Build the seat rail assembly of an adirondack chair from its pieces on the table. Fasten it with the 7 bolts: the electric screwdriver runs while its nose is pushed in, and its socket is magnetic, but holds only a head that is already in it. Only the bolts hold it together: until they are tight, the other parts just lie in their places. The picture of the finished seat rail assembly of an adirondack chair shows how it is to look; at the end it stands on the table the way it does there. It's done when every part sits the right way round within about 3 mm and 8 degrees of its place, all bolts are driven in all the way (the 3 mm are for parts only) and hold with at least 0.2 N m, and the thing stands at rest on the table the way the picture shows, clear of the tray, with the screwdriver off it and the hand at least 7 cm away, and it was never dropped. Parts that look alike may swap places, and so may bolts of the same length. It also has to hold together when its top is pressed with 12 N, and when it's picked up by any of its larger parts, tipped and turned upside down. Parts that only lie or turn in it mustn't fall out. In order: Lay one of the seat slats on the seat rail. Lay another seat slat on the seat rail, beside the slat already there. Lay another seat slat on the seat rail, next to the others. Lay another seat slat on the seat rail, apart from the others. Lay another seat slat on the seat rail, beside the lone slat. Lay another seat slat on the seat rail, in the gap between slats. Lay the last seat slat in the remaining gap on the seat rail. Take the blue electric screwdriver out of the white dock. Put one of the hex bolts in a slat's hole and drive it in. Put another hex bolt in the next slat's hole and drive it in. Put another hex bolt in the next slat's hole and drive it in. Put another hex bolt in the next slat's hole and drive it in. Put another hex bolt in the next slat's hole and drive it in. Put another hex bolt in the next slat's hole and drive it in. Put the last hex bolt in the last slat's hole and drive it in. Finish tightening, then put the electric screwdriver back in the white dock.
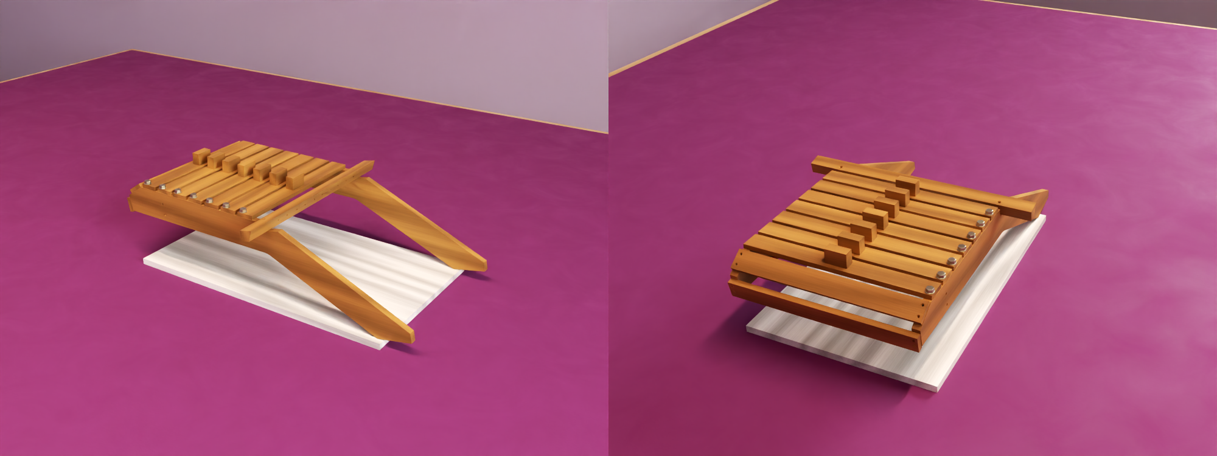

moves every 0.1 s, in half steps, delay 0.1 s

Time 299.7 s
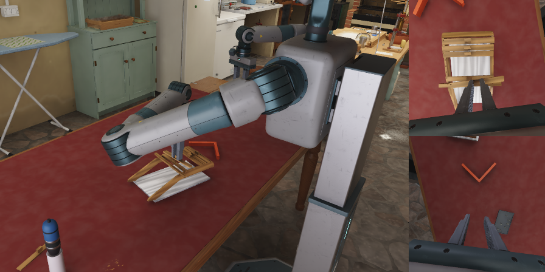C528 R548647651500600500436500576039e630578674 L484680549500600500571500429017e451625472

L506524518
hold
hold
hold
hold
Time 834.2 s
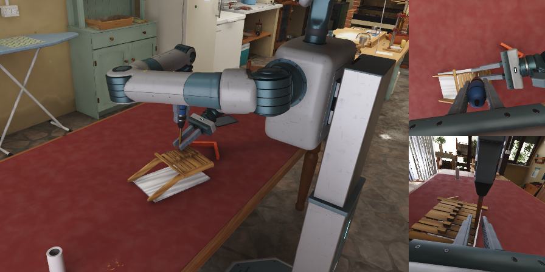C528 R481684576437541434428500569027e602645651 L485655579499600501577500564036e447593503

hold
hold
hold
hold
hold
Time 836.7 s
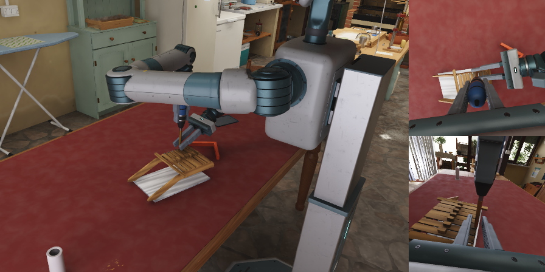C528 R481684576437541434428500569027e602645651 L485655579499600501577500564036e447593503

hold
hold
hold
hold
hold
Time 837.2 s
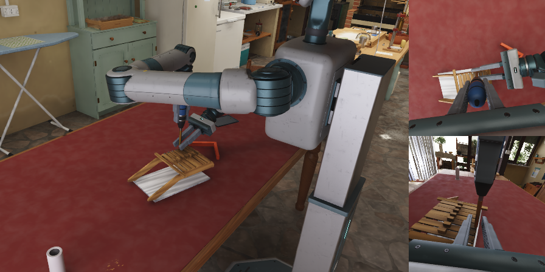C528 R481684576437541434428500569027e602645651 L485655579499600501577500564036e447593503

hold
hold
hold
hold
hold
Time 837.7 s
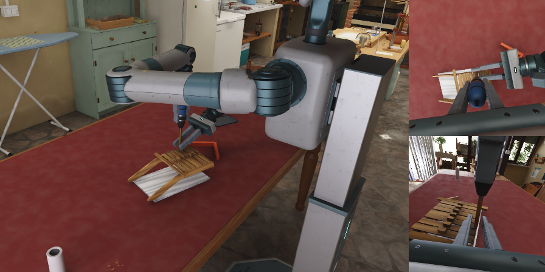C528 R481684576437541434428500569027e602645651 L485655579499600501577500564036e447593503

hold
hold
hold
hold
hold
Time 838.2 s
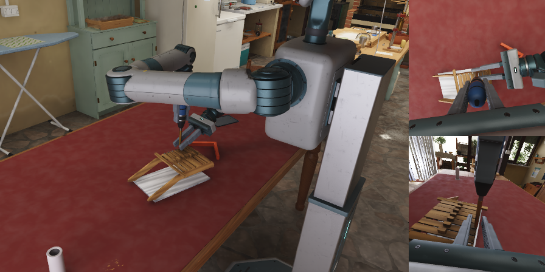C528 R481684576437541434428500569027e602645651 L485655579499600501577500564036e447593503

hold
hold
hold
hold
hold
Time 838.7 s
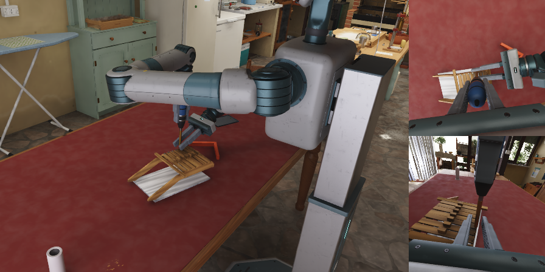C528 R481684576437541434428500569027e602645651 L485655579499600501577500564036e447593503

hold
hold
hold
hold
hold
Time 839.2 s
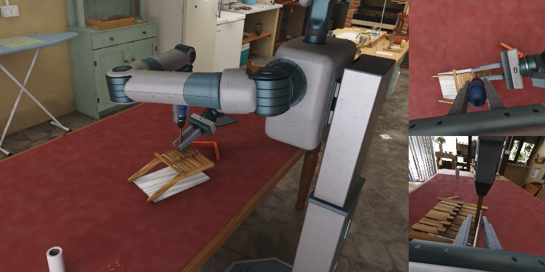C528 R481684576437541434428500569027e602645651 L485655579499600501577500564036e447593503

hold
hold
hold
hold
hold
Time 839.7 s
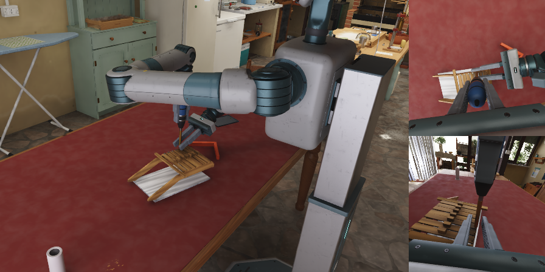C528 R481684576437541434428500569027e602645651 L485655579499600501577500564036e447593503

hold
hold
hold
hold
hold
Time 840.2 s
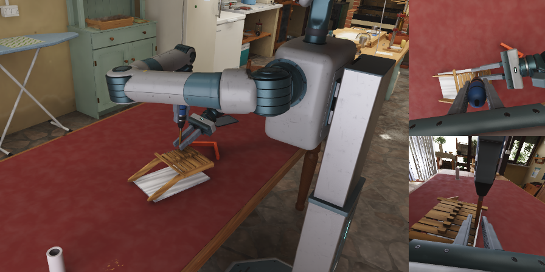C528 R481684576437541434428500569027e602645651 L485655579499600501577500564036e447593503

hold
hold
hold
hold
hold
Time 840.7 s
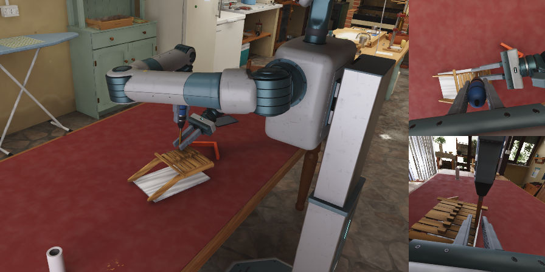C528 R481684576437541434428500569027e602645651 L485655579499600501577500564036e447593503

hold
hold
hold
hold
hold
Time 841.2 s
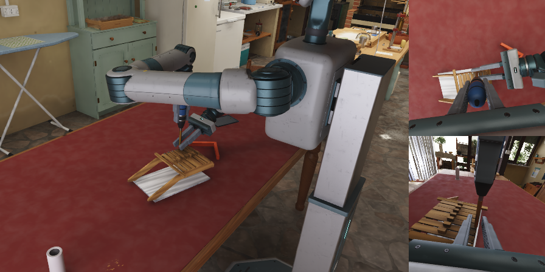C528 R481684576437541434428500569027e602645651 L485655579499600501577500564036e447593503

hold
hold
hold
hold
hold
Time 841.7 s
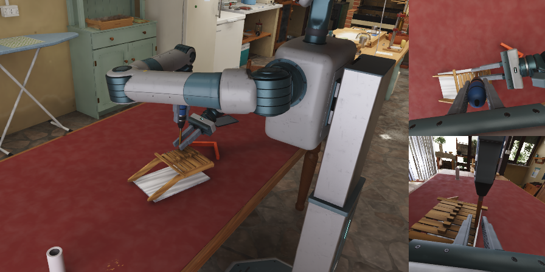C528 R481684576437541434428500569027e602645651 L485655579499600501577500564036e447593503

hold
hold
hold
hold
hold
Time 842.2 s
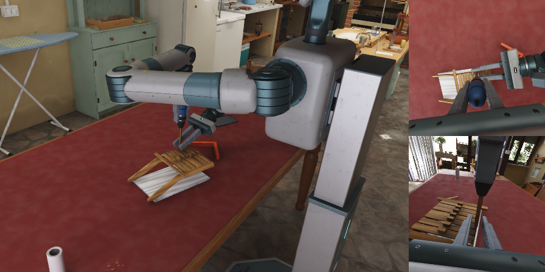C528 R481684576437541434428500569027e602645651 L485655579499600501577500564036e447593503

hold
hold
hold
hold
hold
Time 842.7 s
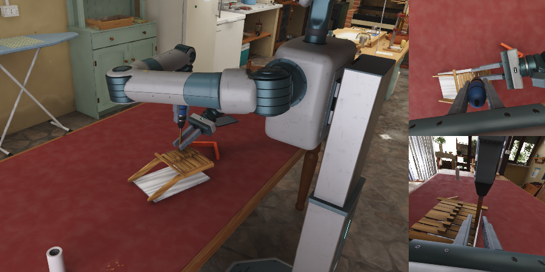C528 R481684576437541434428500569027e602645651 L485655579499600501577500564036e447593503

hold
hold
R501500498 L501498498
R501502498 L501502498
R501504498 L501504498
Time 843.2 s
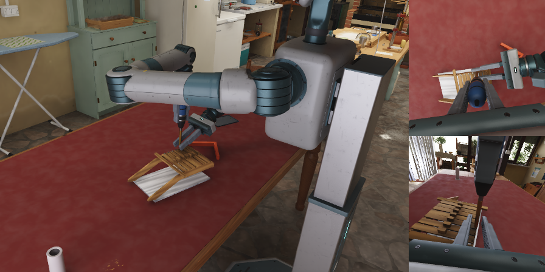C528 R481684576437541434428500569027e602645651 L485655579499600501577500564036e447593503

R501504498
R499504497 L502506496
R499506497
L502506496
L502506496
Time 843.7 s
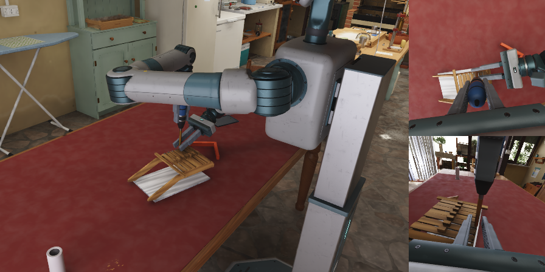C528 R481685576437541434428500569027e602645651 L485655579499600501577500564036e447593503

L503508499
L500510500
hold
R501502498
hold
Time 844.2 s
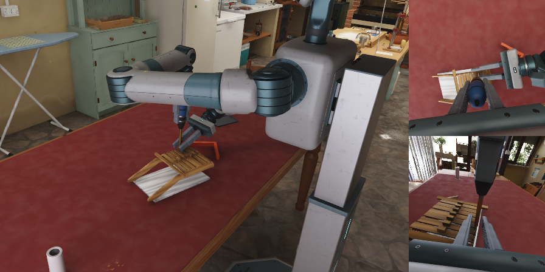C528 R481685576437541434428500569027e602646651 L485656579499600501577500564036e447593503

R501504498 L499508497
hold
hold
L501508498
hold
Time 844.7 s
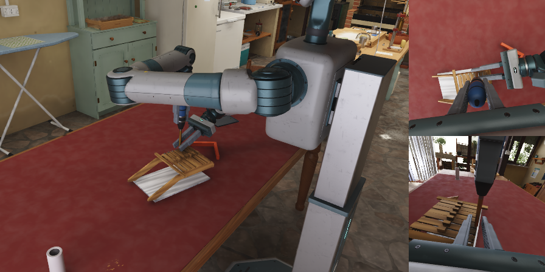C528 R481685576437540434428500569027e603646650 L485656579499600501577500564036e447593503

hold
L502508496
hold
L502508496
L501508498
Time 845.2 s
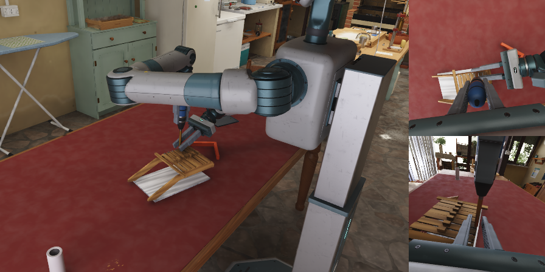C528 R481685576437540434428500569027e602646650 L485656579499600501577500564036e447594503

hold
hold
hold
hold
hold
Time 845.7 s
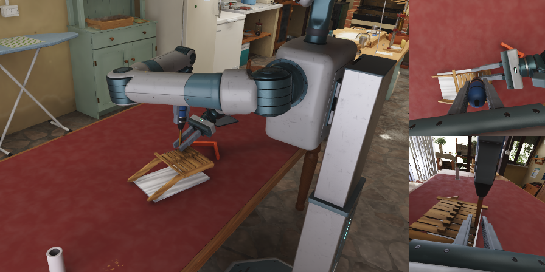C528 R481685576437540434428500569027e602646650 L485657579499600501577500564036e447594503

hold
L503508499
hold
L503506497
hold
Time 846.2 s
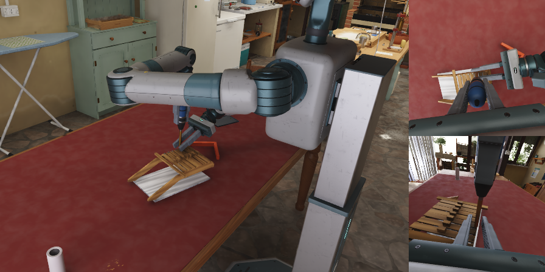C528 R481685576437540434428500569027e602646650 L485657579499600501577500564036e447594503

L502506496
hold
L501508498
hold
L501508498
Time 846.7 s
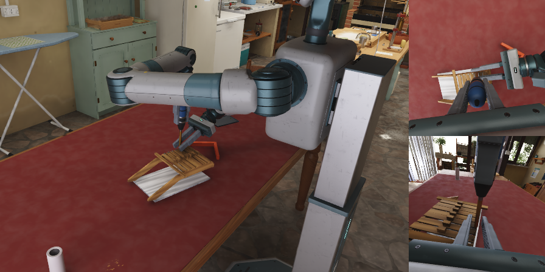C528 R481685576437540434428500569027e603646650 L485657579499600501577500564036e447594503

hold
L501508498
hold
L502508496
hold
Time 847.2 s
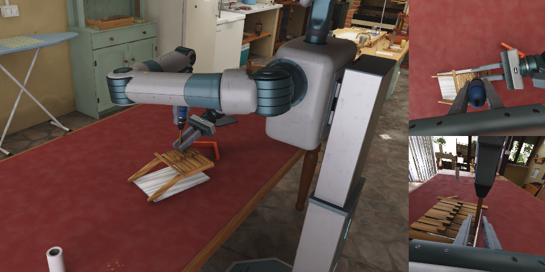C528 R481685576437540434428500569027e602646650 L485657579499600501576500565036e447594503

hold
L502508496500500500500
hold
hold
hold
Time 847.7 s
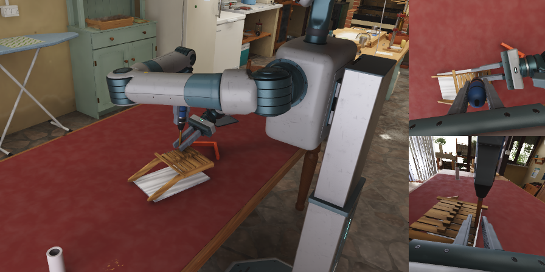C528 R481685576437540434428500569027e602646650 L485657579499600501577500564036e447594503

hold
hold
hold
hold
hold
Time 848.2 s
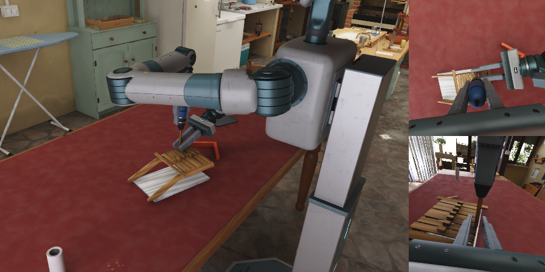C528 R481685576437540434428500569027e602646650 L485657579499600501576500564036e447594503

hold
hold
hold
hold
hold
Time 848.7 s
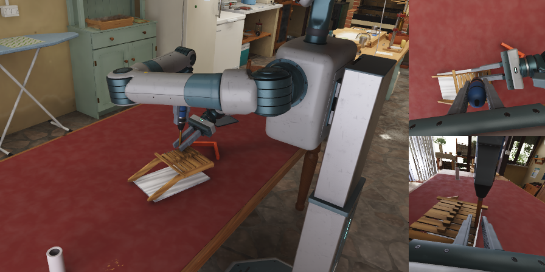C528 R481685576437540434428500569027e602646650 L485657579499600501576500564036e447594503

hold
hold
hold
hold
hold
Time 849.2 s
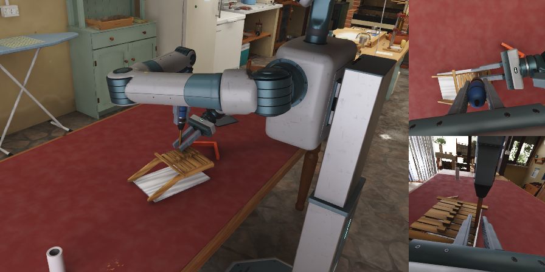C528 R481685576437540434428500569027e602646650 L485657579499600501576500564036e447594503

hold
hold
hold
hold
hold
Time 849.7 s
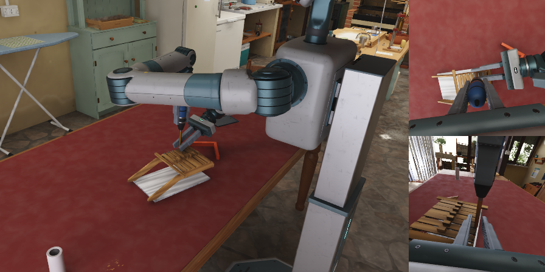C528 R481685576437540434428500569027e602646650 L485657579499600501576500564036e447594503

hold
hold
hold
hold
hold
